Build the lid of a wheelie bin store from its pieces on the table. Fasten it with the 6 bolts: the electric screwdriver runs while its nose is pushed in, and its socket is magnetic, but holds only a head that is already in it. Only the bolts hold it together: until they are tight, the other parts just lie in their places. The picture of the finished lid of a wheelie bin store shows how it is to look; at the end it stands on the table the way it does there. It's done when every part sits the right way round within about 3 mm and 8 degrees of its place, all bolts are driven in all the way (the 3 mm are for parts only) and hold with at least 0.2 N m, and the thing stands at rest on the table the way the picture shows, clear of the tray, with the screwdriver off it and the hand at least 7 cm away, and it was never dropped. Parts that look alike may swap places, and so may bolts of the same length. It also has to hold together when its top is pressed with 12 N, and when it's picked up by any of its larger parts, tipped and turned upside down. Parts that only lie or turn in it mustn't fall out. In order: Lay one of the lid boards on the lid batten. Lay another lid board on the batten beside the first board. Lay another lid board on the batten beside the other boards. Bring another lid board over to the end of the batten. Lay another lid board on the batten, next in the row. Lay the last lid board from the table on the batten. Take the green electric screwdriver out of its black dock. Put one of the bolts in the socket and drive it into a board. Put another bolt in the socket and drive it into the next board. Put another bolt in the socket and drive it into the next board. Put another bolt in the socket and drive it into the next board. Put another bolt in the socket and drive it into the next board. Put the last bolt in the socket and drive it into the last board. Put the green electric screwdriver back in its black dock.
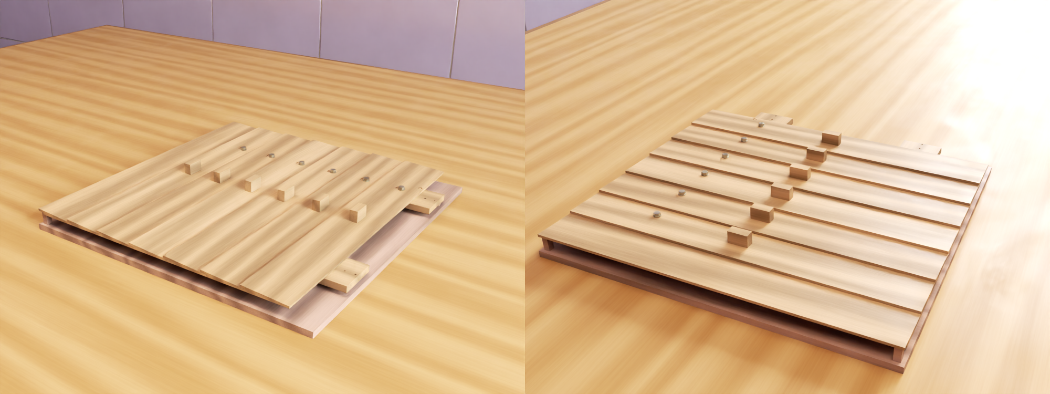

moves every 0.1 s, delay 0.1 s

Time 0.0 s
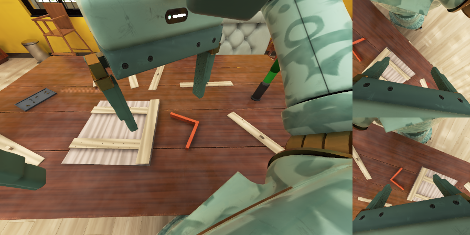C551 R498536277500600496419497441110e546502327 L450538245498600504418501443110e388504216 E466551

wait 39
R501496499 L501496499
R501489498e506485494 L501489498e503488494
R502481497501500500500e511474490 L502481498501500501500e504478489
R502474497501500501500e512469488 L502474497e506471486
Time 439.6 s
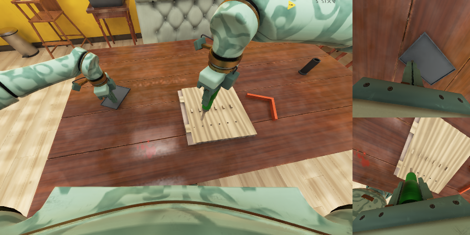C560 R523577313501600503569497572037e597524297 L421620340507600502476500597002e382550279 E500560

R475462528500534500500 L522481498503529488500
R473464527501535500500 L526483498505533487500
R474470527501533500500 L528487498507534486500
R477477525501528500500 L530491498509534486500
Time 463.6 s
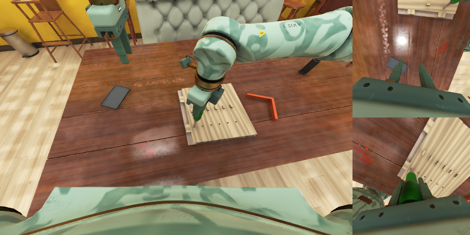C560 R516588307500600504558497582037e591527300 L462558333496600501501501400040e402511292 E500560

hold
hold
hold
hold
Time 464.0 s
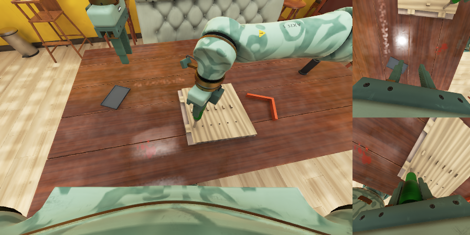C560 R516588307500600504558497582037e591527300 L462558333496600501501501400040e402511292 E500560

hold
hold
hold
hold
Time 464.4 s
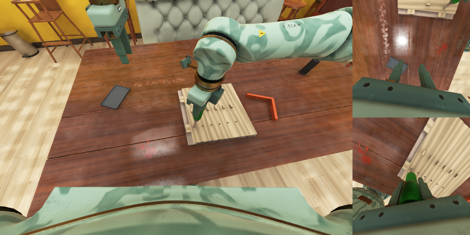C560 R516588307500600504558497582037e591527300 L462558333496600501501501400040e402511292 E500560

R500503499
hold
hold
hold
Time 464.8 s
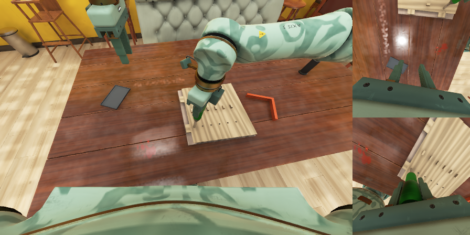C560 R516588307500600504558497582037e591527300 L462558333496600501501501400040e402511292 E500560

R499503500
hold
hold
hold
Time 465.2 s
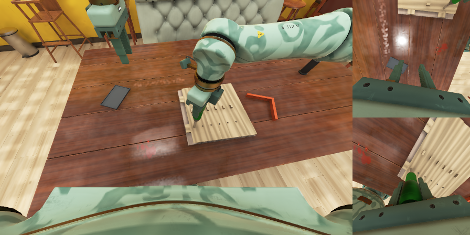C560 R516588307501600504558497582037e590527300 L462558333496600501501501400040e402511292 E500560

hold
hold
hold
R500503500
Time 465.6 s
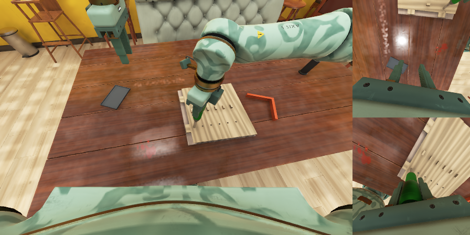C560 R516588307501600504558497582037e590527300 L462558333496600501501501400040e402511292 E500560

hold
hold
hold
hold
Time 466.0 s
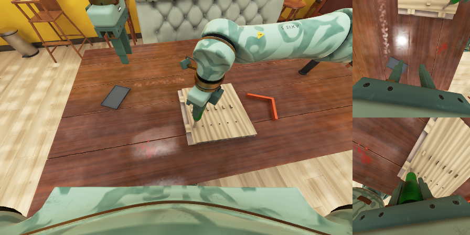C560 R516589307500600504557497582037e591527300 L462558333496600501501501400040e402511292 E500560

hold
hold
hold
R500503499
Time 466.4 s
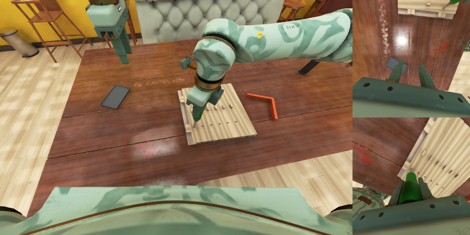C560 R516589307500600504558497582037e591527300 L462558333496600501501501400040e402511292 E500560

hold
hold
hold
hold
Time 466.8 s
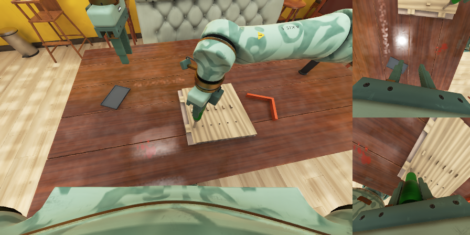C560 R516589307500600504558496582037e591527300 L462558333496600501501501400040e402511292 E500560

hold
Re500499499
R500501500
R500498499500498501500
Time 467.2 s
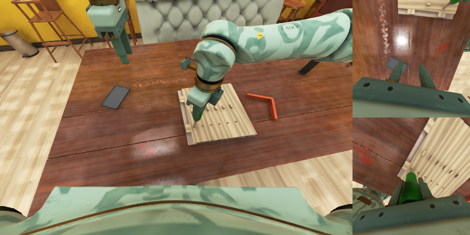C560 R516589307500600504558497582037e591527300 L462559333496600501501501400040e402511292 E500560

R500497499500497501500
R500496500
R499494500
R499491500
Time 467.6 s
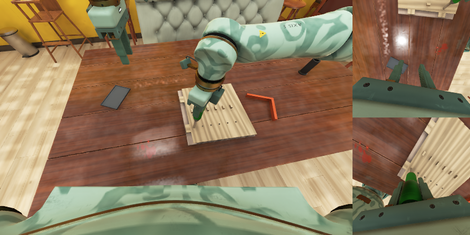C560 R516588307499600504555497583037e591526300 L462559333496600500501500400040e402511292 E500560

R499493499500499500500
hold
hold
hold
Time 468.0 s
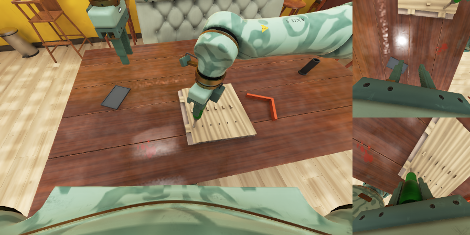C560 R516586307499600503555497584037e591525300 L462559333496600501501501400040e402511292 E500560

hold
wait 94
R501496500
R501493500
R505487503
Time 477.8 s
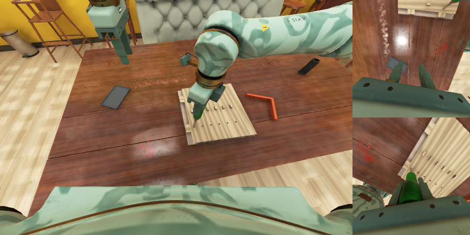C560 R516586307499600503555497584037e591525300 L462559334496600500501501400040e402511292 E500560

R510480508
R518477515
R525476521
R532479526
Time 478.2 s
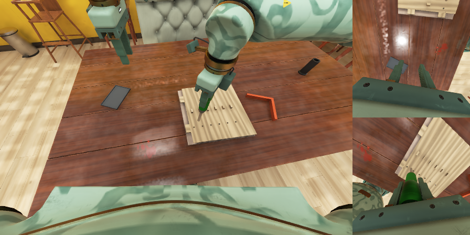C560 R522578312499600503555498584037e595521297 L462559334496600501501501400040e402511292 E500560

R537483529
R538486532
R537487533
R537487534
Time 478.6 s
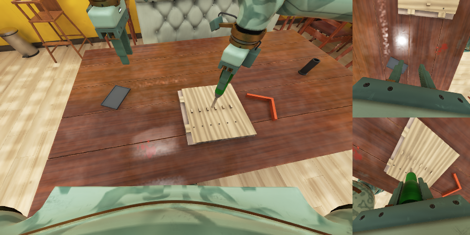C560 R537571325499600503555498584037e604517291 L462559334496600501501501400040e402511292 E500560

R537487533
R538488533
R538488532
R537488532
